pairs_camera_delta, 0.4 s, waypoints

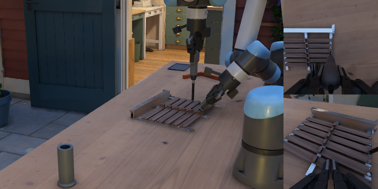R 239 36 1503, -66 70 28, 11 -28 95, 6. L 209 -150 1577, -1 96 29, 50 -25 83, 34. Camera 513, 1 -96 -29

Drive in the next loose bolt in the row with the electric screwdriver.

R: position x=-1 y=+3 z=+2 rotation rx=-0.3 ry=+0.5 rz=-1.0 grip=+2 | L: position x=+0 y=+6 z=+2 rotation rx=-0.4 ry=+0.0 rz=-0.1 grip=-10
